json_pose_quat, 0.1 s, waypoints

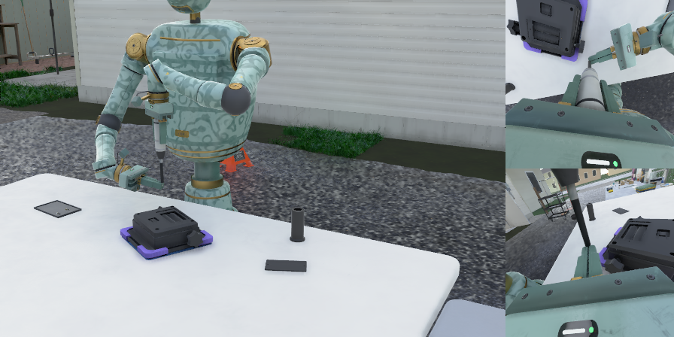R 335 38 120, -17 97 -19, 98 17 0, 1. L 333 51 280, 1 -1 -100, -44 -90 0, 34. Base. Camera 1791 1244 742, -83 -48 -29, -50 87 -1
{"right": {"position": [0.335, 0.038, 0.120], "rotation": [0.488, -0.495, -0.590, -0.410], "gripper": 0.001}, "left": {"position": [0.333, 0.051, 0.280], "rotation": [0.004, 0.974, -0.225, 0.007], "gripper": 0.034}, "base": [0.000, 0.000, 0.000]}

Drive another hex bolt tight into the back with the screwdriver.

{"right": {"position": [0.334, 0.038, 0.120], "rotation": [0.489, -0.497, -0.589, -0.407], "gripper": 0.000}, "left": {"position": [0.333, 0.052, 0.281], "rotation": [0.000, 1.000, -0.009, 0.005], "gripper": 0.000}, "base": [0.000, -0.001, 0.000]}
